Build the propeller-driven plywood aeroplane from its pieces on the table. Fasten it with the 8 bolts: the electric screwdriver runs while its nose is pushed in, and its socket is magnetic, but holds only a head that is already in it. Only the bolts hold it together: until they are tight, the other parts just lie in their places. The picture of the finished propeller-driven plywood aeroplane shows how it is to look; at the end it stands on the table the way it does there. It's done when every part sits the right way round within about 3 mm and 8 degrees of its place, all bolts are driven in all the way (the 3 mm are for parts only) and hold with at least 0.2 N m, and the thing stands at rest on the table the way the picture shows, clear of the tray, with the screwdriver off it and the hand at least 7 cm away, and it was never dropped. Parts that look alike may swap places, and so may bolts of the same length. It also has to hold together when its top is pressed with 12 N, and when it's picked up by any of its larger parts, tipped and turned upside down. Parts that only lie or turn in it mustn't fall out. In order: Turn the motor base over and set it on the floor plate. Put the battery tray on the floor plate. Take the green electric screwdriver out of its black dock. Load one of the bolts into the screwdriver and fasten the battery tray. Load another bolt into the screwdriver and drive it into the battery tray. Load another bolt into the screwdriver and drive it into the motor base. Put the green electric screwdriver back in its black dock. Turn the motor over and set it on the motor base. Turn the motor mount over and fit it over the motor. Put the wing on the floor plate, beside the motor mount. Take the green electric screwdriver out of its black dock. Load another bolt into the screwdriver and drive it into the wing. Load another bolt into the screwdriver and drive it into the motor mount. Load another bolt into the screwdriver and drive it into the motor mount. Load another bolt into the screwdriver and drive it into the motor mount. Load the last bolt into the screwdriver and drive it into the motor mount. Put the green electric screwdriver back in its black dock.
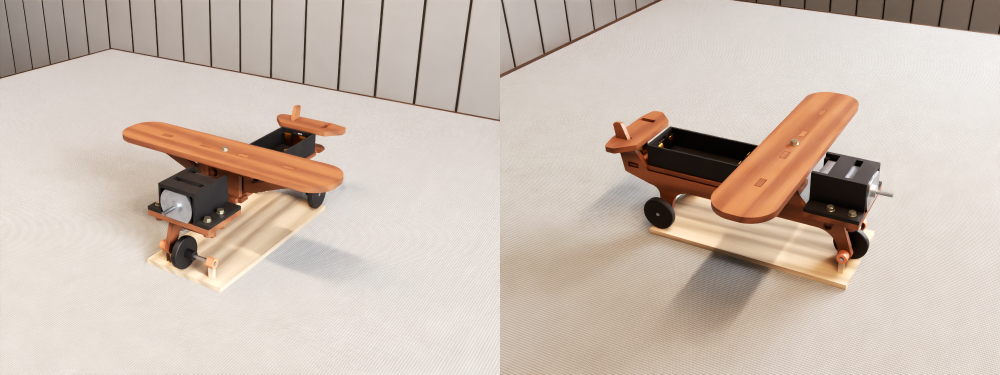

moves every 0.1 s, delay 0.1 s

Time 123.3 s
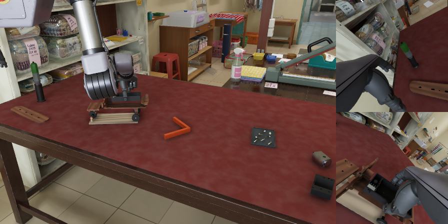C525 R450628564500600500495500600045t515516624i523576625m505576625r488543556l472540551e448575460 L294598582500600500506500400096t515510624i525399626m505397625r489460566l473462559e308580484

hold
R499501500501500501500
R498502501
R498503500501500502500
R498504500
R500506500
R500506500
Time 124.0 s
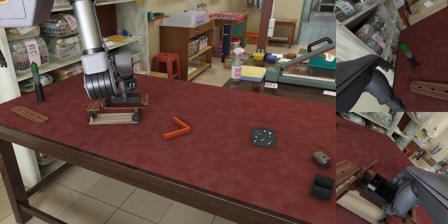C525 R449629564498600501495499600045t515516624i523576625m505576625r488543556l472540551e448575459 L294598582500600500506500400096t515510624i525399626m505397625r489460566l473462559e308580484

R500506500
R500506500
R500506500
R500506500
R500506500
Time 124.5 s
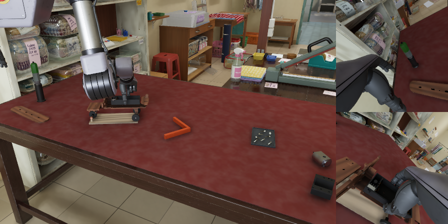C525 R449633564498600501495499600045t515516624i523576625m505576625r488543556l472540551e447575460 L294598582500600500506500400096t515510624i525399626m505397625r489460566l473462559e308580484

R499505501t503522495
R499504501
R499504500
R500504500
R500503500t501523495
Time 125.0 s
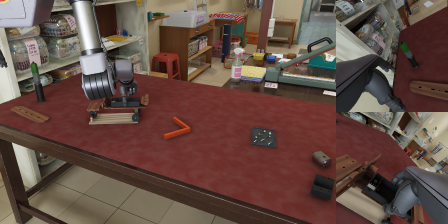C525 R448635564498600501495499600045t516516624i523576625m505576625r488543556l472540551e446575460 L294598582500600500506500400096t515510624i525399626m505397625r489460566l473462559e308580484

R500503500
Ri500490498
hold
Rt502522496
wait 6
Ri500490499
hold
hold
Ri500490498
Ri500490498
Ri500490498
hold
hold
Rt503523495
hold
hold
hold
Rt502522496
hold
hold
hold
hold
Rm499488496
hold
Rt503523496i500490499
Ri500490499
Ri500490499
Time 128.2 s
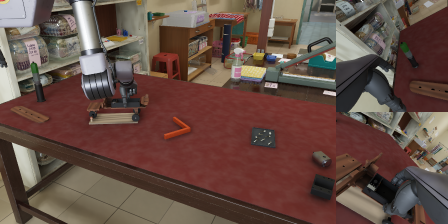C525 R448636565498600501495499600045t515516624i523576625m505576625r488543556l472540551e446575460 L295598582500600500506500400096t515510624i525399626m505397625r489460566l473462559e308580484

Ri500490498
Ri500490498
Ri500490498
hold
Ri500490499
Ri500490499
Ri500490499
Ri500490498
Ri500490498
Ri500490498
hold
Ri500490499
Ri500490499
hold
Rt502523495i500490498
Ri500490498
Ri500490498 Li500497499m500499500r500501506l500501502
Lt500501500m500498500r500498528l501503516
Rm499489497 Lt500502499i500496499m500498500r498469551l498487540
Ri500490499m499489497 Lm500498500r496441547l491453545
Ri500490499 Lr495445524l487434523
Lr497465503l490452501
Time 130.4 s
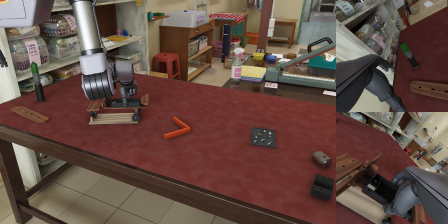C525 R448636565498600501495499600045t515516624i523576626m505576625r488543556l472540551e446575460 L295598582500600500506500400096t515512623i526395624m505394625r485409624l465419610e308580484

Ri500490498m499488497 Lr499485498l496482495
Ri500490498m499488497 Ll499494497
Ri500490498m499488497
Rm499488497
Rm499488497 Lr500499500
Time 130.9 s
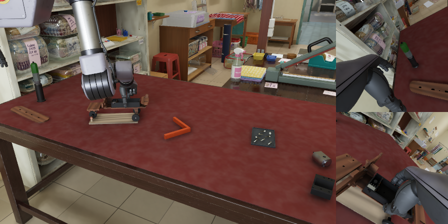C525 R448636565498600501495499600047t515515624i523577626m505577626r488543556l472540551e446575460 L295598582500600500506500400096t515512623i526395624m505394625r484393622l460398603e308580484

Rm499488497
Ri500490499m499488497
Ri500490499m499488497
Rm499488497
Ri500489498m499488497
Ri500489498m499488497
Rt502521496i500490498m499489497
Rt501510499i500495500m500495499
Rt500500499i500500501m500500501
Rt500499500i500501500m500501500
hold
Rt500500501i500501499m500501499
Rt500499500i500502500m500501500
Rt500495500i501506500m500505500r500500501l500500501
Rt500493500i501508500m500508500r500499505l500499504
Rt500491500i501509500m500510500l501498505
Rt500492500i501508500m500509500r500499505l501498506
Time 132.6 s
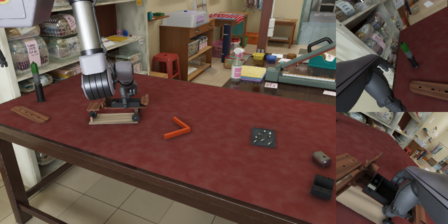C525 R448636564498600501495499600062t515508624i524585626m505584625r488542559l473539554e446575460 L295598582500600500506500400096t515512623i526395624m505394625r484393622l460398603e308580484

Rr500499505
Rt500498500r500499504l500500503 Lt500499501i500502501r500501500l500501500
R500494500r500499503 L500501503501499497500t500490502i499506501m500504500r500504500l501503502
R501485500r500499502 L501503507502499491500t500487502i499509501m500507500r501507500l501505502
R501473501 L502506512504498484500t500486501i499510500m500510500r501509500l501505503
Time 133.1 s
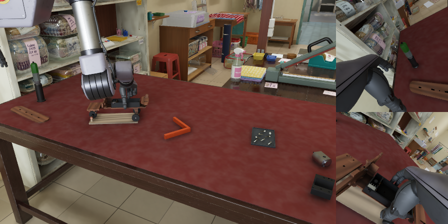C525 R448636564498600501495499600075t515502624i525591626m505591625r489541565l473538559e446575460 L295598582501600500506500400096t515509624i526398626m505395625r484395622l461401605e307580484

R500464503 L502508517506497477500t500490500m500510500r501510500l501507503
R498460511 L503510520507496473500t500492499i499506499m500511500r501510500l501506503
R496460524 L503512523508495469500t500497500i500503500m500511500r501511500l502507502
R495462534500499499500 L504513524508495468500t500498500i500504500m500505500r500504500l501504501
R495464538499499499500 L503513525509495469500t500499500i500505500m500504500r500504500l501503500
